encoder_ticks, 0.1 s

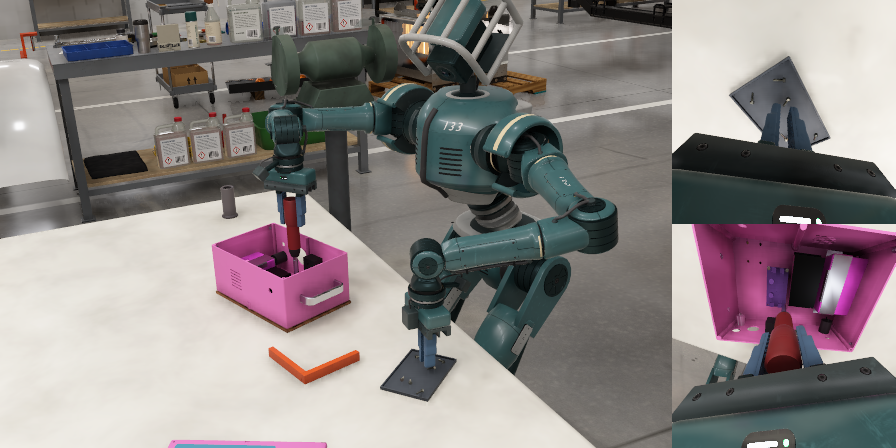R joints 94 24 -81 91 -87 100 37, 473 -73 188, 1 1 -100, 50 -87 0, 34. L joints 73 70 -85 103 -98 81 -159, 426 365 31, 0 0 -100, 23 97 0, 12. Torso joints 306. Base. Camera 1201 1392 833, -46 -80 -38, -86 51 -5
3113,2325,1124,3086,1058,3180,2471,34,2882,2845,1084,3225,934,2971,235,12,306,0,0,2048

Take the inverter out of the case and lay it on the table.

3107,2323,1138,3084,1055,3192,2471,0,2890,2847,1089,3228,940,2983,235,12,299,0,0,2048
